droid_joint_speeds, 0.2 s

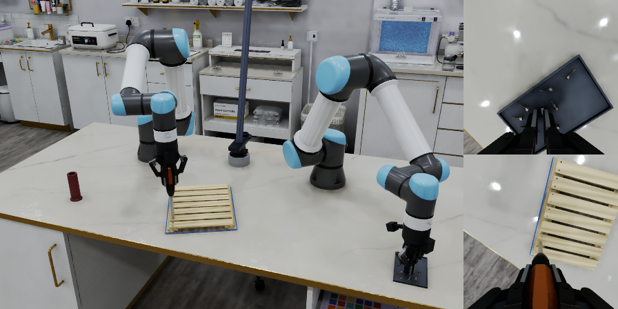R joints 23 20 91 112 89 -15, 570 -54 186, 1 2 -100, -62 78 1, 31. L joints -45 30 102 132 90 9, 586 751 28, 1 0 -100, -80 60 -1, 8. Camera 1807 642 905, -85 -32 -41, -34 94 -2

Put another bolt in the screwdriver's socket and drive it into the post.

[0.00, 0.00, 0.00, 0.00, 0.00, 0.00, 0.75, 0.00, 0.00, 0.00, 0.01, 0.00, 0.02, 1.00]
